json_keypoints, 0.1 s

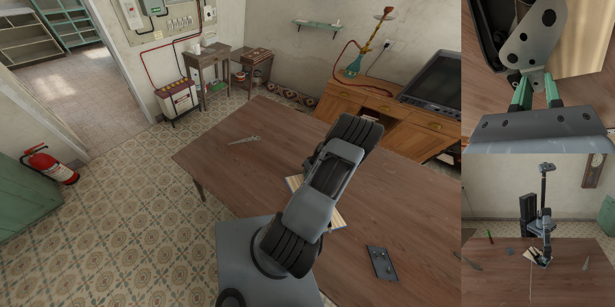R 395 -329 45, -1 -1 -100, -4 100 -1, 25. Base. Camera 15 156 779, 61 -8 -78, -13 -99 0
{"arm": {"points": [396.2, -328.3, 164.7, 395.7, -351.7, 44.8, 394.1, -306.6, 44.6]}, "base": [0.0, 0.0, 0.000]}

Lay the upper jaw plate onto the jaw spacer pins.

{"arm": {"points": [396.4, -328.4, 164.7, 396.0, -359.3, 44.8, 393.8, -299.0, 44.5]}}
